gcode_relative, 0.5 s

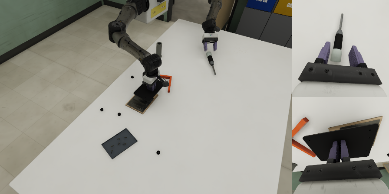R 508 -665 82, -1 0 -100, 6 -100 0, 8. L 606 -108 76, 51 -64 -57, -78 -62 0, 54. Base. Camera 959 -1298 865, -41 53 -74, 79 61 0

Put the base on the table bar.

T1 G91 G1 X-13.7 Y-37.9 Z-32.2 A0.0 B0.2 C1.5 S0.0
